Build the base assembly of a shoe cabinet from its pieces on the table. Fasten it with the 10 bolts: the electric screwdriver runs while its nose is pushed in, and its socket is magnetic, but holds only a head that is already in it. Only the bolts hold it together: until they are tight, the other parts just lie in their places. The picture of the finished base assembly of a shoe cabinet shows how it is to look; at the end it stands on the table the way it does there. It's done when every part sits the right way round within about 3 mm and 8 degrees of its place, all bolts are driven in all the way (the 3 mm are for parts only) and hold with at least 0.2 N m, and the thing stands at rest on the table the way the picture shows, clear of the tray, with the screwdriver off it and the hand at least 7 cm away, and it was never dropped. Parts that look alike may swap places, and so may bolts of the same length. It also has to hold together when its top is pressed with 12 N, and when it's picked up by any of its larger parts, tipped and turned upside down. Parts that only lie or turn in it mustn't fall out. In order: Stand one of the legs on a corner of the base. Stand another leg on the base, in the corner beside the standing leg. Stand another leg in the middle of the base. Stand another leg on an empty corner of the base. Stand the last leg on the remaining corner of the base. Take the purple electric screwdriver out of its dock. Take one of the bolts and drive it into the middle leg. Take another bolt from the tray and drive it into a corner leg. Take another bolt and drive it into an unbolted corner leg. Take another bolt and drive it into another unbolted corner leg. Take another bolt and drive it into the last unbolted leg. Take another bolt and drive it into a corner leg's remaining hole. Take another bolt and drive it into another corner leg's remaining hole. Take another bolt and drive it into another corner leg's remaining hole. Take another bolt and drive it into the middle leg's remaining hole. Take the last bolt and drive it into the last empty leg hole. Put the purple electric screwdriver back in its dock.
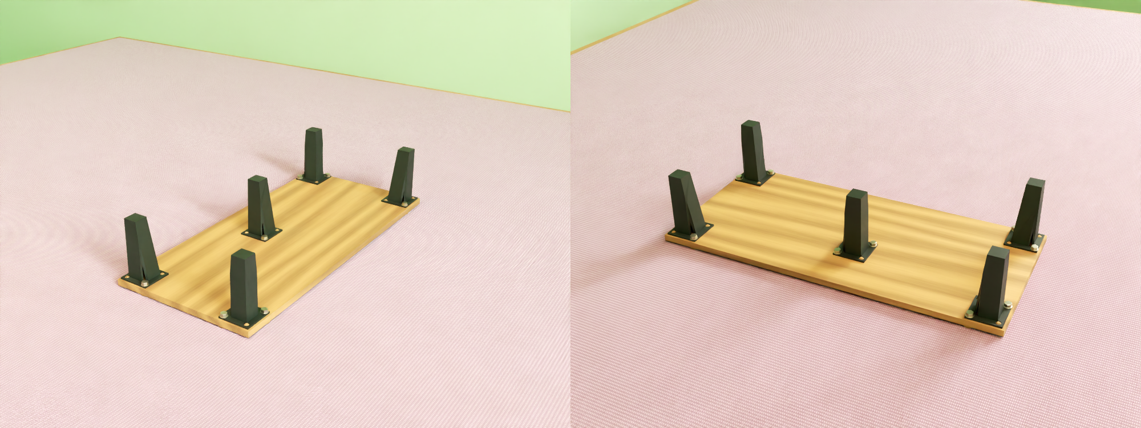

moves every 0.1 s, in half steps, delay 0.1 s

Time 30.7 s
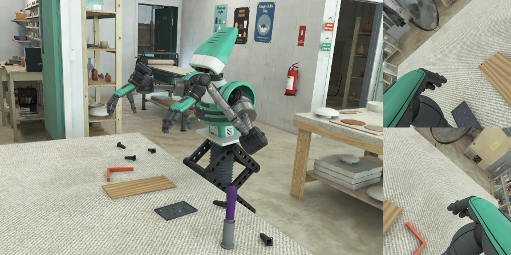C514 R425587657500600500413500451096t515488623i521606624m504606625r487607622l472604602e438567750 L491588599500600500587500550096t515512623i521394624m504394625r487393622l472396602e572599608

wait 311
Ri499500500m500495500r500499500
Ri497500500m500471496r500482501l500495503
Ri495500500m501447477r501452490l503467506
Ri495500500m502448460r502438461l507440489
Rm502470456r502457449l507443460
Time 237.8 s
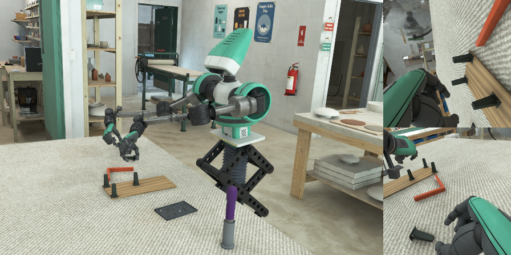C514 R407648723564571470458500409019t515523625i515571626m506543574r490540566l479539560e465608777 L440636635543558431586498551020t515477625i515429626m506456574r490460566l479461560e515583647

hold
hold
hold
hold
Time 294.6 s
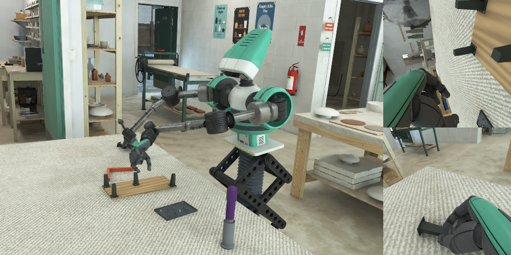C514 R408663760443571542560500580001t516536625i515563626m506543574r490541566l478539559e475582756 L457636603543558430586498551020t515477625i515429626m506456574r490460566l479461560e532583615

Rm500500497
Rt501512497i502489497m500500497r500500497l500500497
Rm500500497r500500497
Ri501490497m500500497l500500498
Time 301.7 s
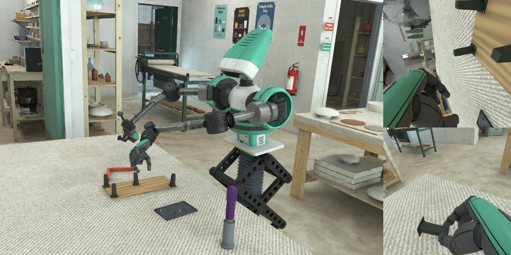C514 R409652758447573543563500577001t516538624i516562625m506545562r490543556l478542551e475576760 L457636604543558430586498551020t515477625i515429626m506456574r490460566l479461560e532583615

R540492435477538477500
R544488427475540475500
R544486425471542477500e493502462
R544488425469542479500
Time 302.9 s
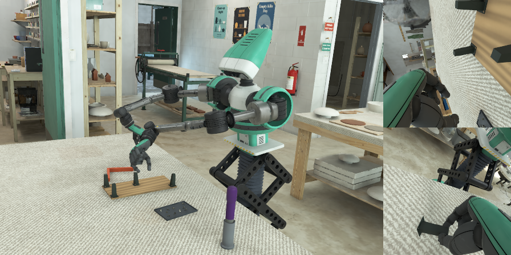C514 R439647712501600499600499502001t516538624i516562625m506545562r490543556l478542551e475579756 L457636604542558430586498551020t515477625i515429626m506456574r490460566l479461560e532583616

R548490428462544501500e524500567
R552488428462544505500
R554488430462544509500
R554490432462542511500
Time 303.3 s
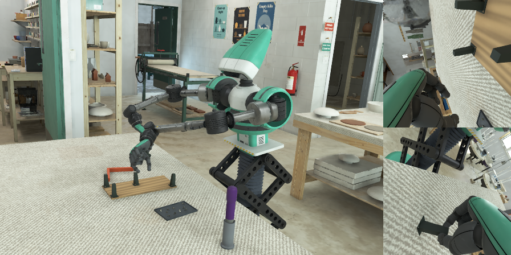C514 R449645696494597475596499472001t517537624i516561625m506545562r490543556l478542551e479580769 L457636603543558430586498551020t515477625i515429626m506456574r490460566l479461560e532583615

R556492432462542513500
R558494428464542515500
R558494428467544519500t500511496e531494543
R558496426467544521500
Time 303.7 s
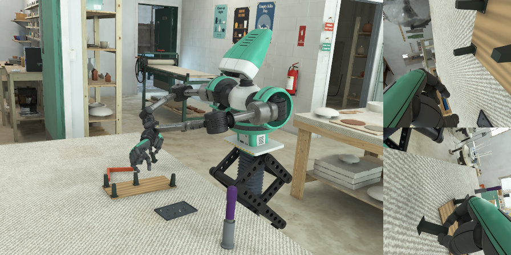C514 R459644680474587457584498445001t517537624i516561625m506545562r490543556l478542551e487580782 L457636604543558430586498551020t515477625i515429626m506456574r490460566l479461560e532583615

R552494436471536521500
R538494453479526517500t501510497e502494502
R527494465486518512500
R521496471488516510500
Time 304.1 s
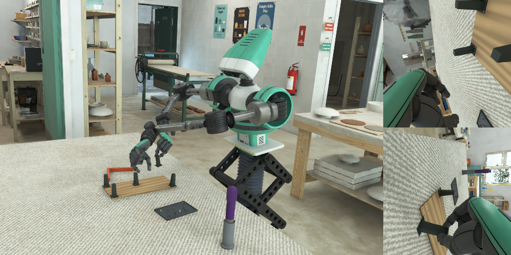C514 R467642668451573453568498426001t516537624i516561625m506545562r490543556l478542551e489579784 L457636603542558430586498551020t515477625i515429626m506456574r490460566l479461560e532583616

R523500471488514508500
R525500471488514508500
R525500469490516512500
R525502467490518514500
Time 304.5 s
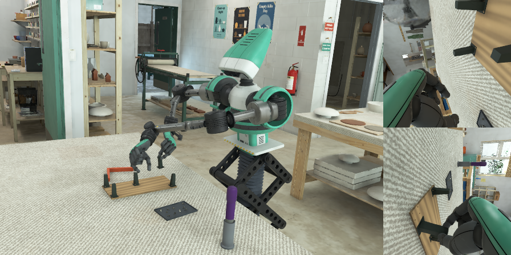C514 R471642662443567453561496421001t516538624i516561625m506545562r490543556l478542551e488581783 L457636603542558430586498551020t515477625i515429626m506456574r490460566l479461560e532583616

R523504465488520514500
R519506471490518512500
R512516486494510508500
R504522496
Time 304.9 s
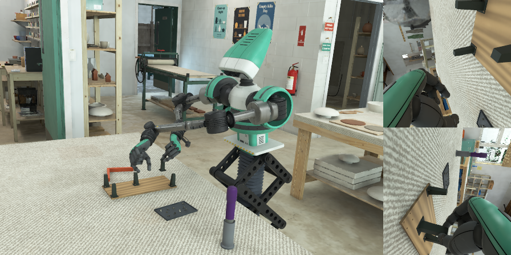C514 R475643656432559457551496414001t516538624i516561625m506545562r490543556l478542551e490595780 L457636603542558430586498551020t515477625i515429626m506456574r490460566l479461560e532583616

hold
hold
hold
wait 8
Ri501489496
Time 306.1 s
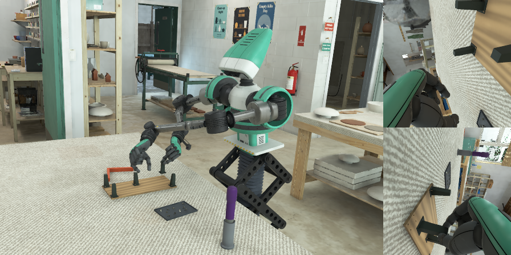C514 R475646656431558457551496414001t516538624i516561625m506545562r490543556l478542551e491598779 L457636603542558430586498551020t515477625i515429626m506456574r490460566l479461560e532583616

hold
R502500500
hold
hold
hold
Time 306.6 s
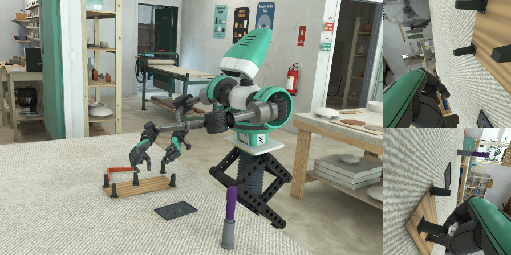C514 R475646656431558457551496414001t516537624i515561625m506545562r490543556l478542551e491598779 L457636603542558430586498551020t515477625i515429626m506456574r490460566l479461560e532583616

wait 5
Rt500511497
hold
Rt500511496
hold
hold
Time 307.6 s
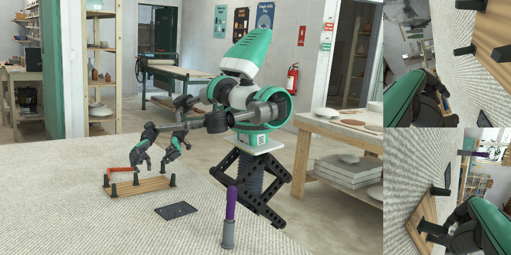C514 R475646656431558457551496414001t516537625i515561625m506545562r490543556l478542551e491598779 L457636603542558430586498551020t515477625i515429626m506456574r490460566l479461560e532583616

hold
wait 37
R500500500
R500510498
R498520496498500502500
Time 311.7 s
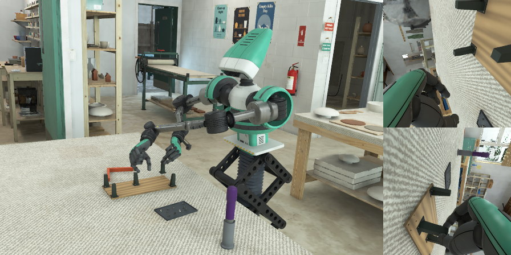C514 R475646656431558457551496414001t516537624i516561625m506545562r490543556l478542551e491598779 L457636603542558430586498551020t515477625i515429626m506456574r490460566l479461560e532583616

R500524496
R502520498
R504512498
hold
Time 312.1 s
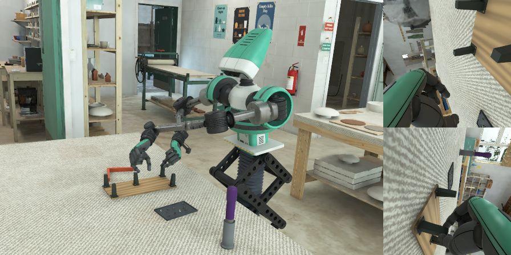C514 R475650655431557456551496414001t516537624i516561625m506545562r490543556l478542551e492601778 L457636603542558430586498551020t515477625i515429626m506456574r490460566l479461560e532583616

R500500500
R498498500
R496498500
hold
R498500502
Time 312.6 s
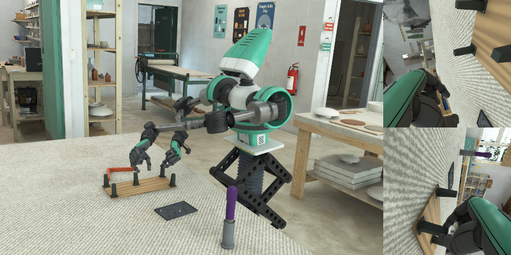C514 R475651655431557456551496414001t516537624i516561625m506545562r490543556l478542551e492601778 L457636603542558430586498551020t515477625i515429626m506456574r490460566l479461560e532583616

R500500502
R502500502
hold
R502500498
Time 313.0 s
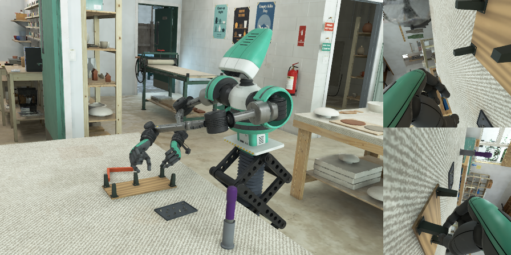C514 R475651655431557456551496414001t516537624i516561625m506545562r490543556l478542551e492601778 L457636603543558430586498551020t515477625i515429626m506456574r490460566l479461560e532583616

R500500496
hold
R498500500
hold
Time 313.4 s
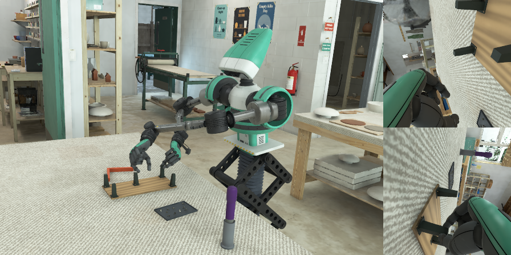C514 R475651655431557456551496414001t516537624i516561625m506545562r490543556l478542551e492602778 L457636603542558430586498551020t515477625i515429626m506456574r490460566l479461560e532583616

hold
hold
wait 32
R502492500
R502484500
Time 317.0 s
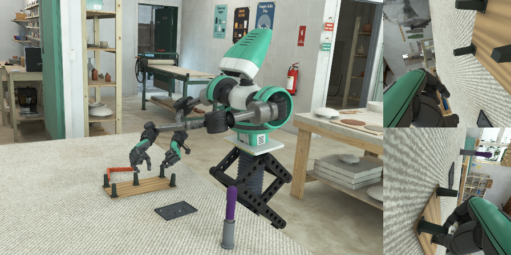C514 R475651655431557456551496414001t516537624i516561625m506545562r490543556l478542551e492602778 L457636603542558430586498551020t515477625i515429626m506456574r490460566l479461560e532583616

R502476500
R502474500
R502482502
hold
